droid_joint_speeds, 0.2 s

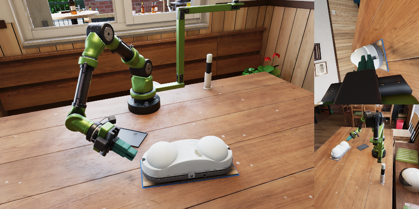R joints 45 44 2 102 47 85 -90, 439 -146 89, 58 71 -40, -10 -43 -90, 6. Camera 967 -203 556, -84 24 -49, 30 95 -5

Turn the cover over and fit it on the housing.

[-0.61, -0.53, -0.13, -0.18, -0.78, 0.01, 0.97, 1.00]
